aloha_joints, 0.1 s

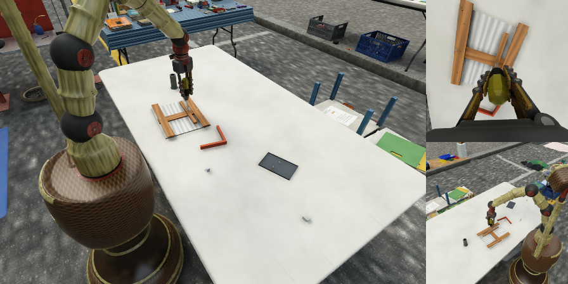R joints -28 16 21 97 -2 46 103, 529 255 149, 2 -1 -100, 96 27 1, 32. Torso joints 140. Base. Camera 77 -776 814, 38 63 -68, 86 -52 -1
[-0.481, 0.271, 0.360, 1.697, -0.026, 0.802, 1.800, 0.24, 0.140, 0.000, 0.000, 0.000]

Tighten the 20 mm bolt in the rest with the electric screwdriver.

[-0.482, 0.271, 0.367, 1.703, -0.031, 0.784, 1.805, 0.00, 0.140, 0.000, 0.000, 0.000]
